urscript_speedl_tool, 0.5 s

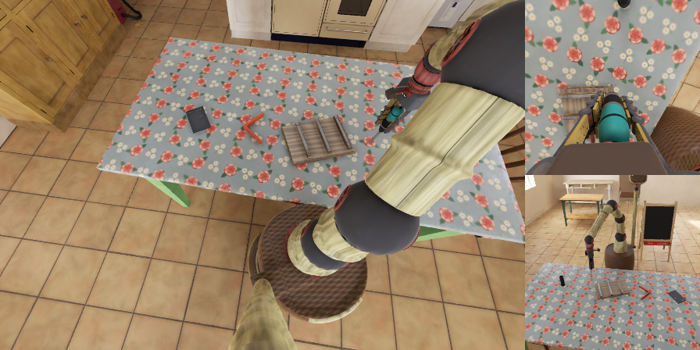R 468 630 489, 1 100 -1, 22 -1 -98, 34. Base. Camera 1623, 0 91 40, 100 0 0

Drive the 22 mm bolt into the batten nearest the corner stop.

speedl(in_tool([-0.219, -0.044, 0.033, 0.00, 0.00, 0.00]), a=5)
rq_move(255)
set_base([0.000, 0.000, 0.000])
